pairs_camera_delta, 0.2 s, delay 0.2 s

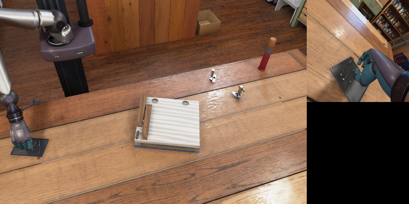R -559 200 1228, 0 70 71, 40 65 -64, 3, tips 18 34 106, 18 60 108, 6 44 74, -10 40 66, -22 39 60. Base. Camera 1087, 1 -68 -74

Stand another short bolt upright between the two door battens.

position x=-13 y=+21 z=+18 rotation rx=-0.4 ry=+0.8 rz=+0.7 grip=+1 thumb thumb_x=+0 thumb_y=+0 thumb_z=+0 index index_x=+0 index_y=+0 index_z=+0 middle middle_x=+0 middle_y=+0 middle_z=+0 ring ring_x=+0 ring_y=+0 ring_z=+0 little little_x=+0 little_y=+0 little_z=+0 | base forward=+0 left=+0 turn_left=+0.0
